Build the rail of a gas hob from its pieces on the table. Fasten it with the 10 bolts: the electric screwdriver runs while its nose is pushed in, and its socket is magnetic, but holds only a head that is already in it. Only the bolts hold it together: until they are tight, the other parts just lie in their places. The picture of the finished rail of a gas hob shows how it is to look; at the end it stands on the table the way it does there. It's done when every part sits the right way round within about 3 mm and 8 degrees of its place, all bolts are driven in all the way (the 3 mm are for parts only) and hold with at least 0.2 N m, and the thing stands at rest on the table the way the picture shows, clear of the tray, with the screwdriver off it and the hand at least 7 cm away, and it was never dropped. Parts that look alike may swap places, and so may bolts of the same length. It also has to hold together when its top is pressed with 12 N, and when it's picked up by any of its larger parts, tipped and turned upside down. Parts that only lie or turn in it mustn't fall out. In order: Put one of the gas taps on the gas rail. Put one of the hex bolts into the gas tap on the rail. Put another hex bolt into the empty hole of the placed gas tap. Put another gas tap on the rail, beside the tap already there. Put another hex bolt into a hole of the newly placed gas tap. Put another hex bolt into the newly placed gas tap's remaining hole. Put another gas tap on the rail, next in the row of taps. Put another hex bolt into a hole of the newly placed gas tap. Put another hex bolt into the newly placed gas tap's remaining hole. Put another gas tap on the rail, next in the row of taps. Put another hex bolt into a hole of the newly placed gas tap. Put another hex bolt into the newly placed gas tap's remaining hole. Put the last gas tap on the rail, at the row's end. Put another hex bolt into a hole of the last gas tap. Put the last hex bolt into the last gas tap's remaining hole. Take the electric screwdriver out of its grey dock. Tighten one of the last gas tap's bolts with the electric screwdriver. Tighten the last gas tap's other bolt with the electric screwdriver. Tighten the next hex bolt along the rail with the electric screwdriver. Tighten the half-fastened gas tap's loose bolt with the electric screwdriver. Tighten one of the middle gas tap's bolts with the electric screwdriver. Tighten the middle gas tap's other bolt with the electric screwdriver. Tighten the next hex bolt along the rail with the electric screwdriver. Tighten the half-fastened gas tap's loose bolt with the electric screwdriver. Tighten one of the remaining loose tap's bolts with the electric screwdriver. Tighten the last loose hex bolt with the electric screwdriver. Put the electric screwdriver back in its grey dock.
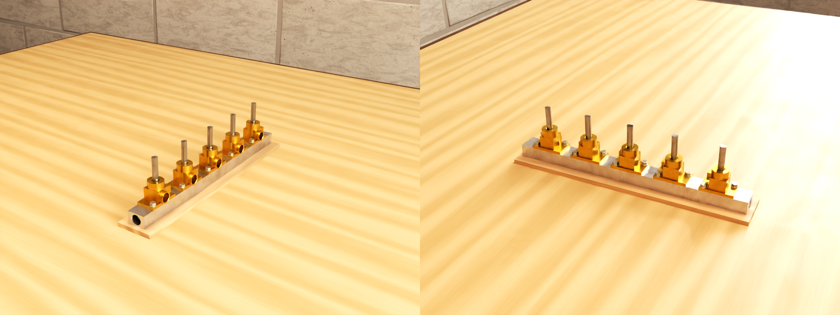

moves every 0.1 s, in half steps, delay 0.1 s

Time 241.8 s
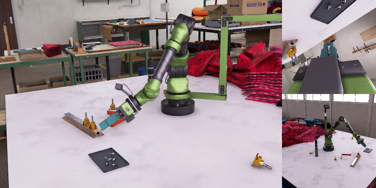C517 R459609522418553478498459409008e542520574

R478480542443550466500
R478482540445552467500
R478484538447554469500
R480484540449556471500
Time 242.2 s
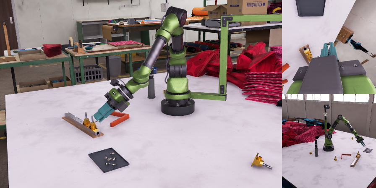C517 R454604531425564483455432442008e535514584

R482486540449556471500
R482488540451558471500
R484492541453560471500
R486496541455562472500
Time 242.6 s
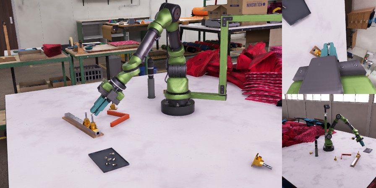C517 R450601540434574487426433494008e530511592

R486498541454564474500
R488500541456566474500
R490502539458566474500
R488504539460568476500
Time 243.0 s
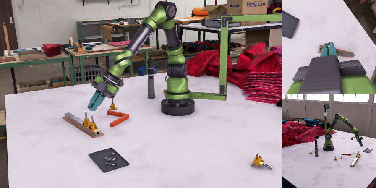C517 R447601549444583490426456551008e527509597

R490506539462568476500
R490510539464570476500
R492512539466570477500
R492514539466572477500
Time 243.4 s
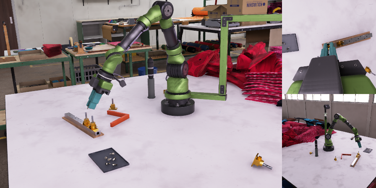C517 R445603557455589492458487590008e524509599

R492514539468572477500
R492514539470572477500
R495522536474568477500
R495538532480560480500
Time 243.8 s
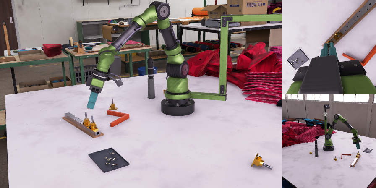C517 R443606566467594491510513599008e520510600

R496552524487542487500
R496558516493522493500
R499552506496508498500
R500538500
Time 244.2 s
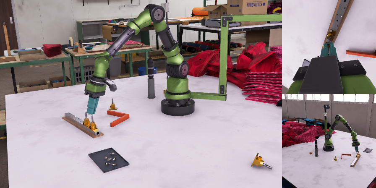C517 R442617570473596491537519591008e514513597

R500522498
hold
hold
hold
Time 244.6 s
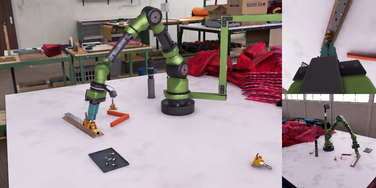C517 R442621570473596491537519591008e512514596

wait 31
R500502500
R500510500
R500518500
R500518500
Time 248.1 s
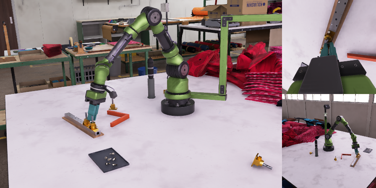C517 R442623570473596491537519591008e512515595

R500512500500502500500
R500508500
R500510498
R502514498
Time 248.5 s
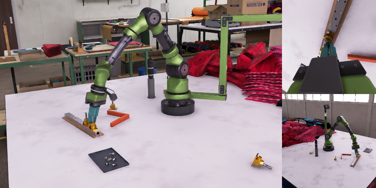C517 R442624570472596491538519590008e511516595

R502516498
hold
hold
hold
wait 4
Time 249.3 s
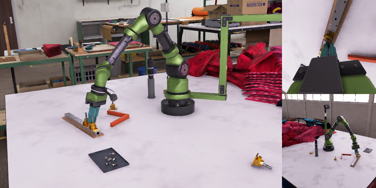C517 R442624570472595491538520590008e511516594

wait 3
R502506498
R502496498
hold
hold
R500504500
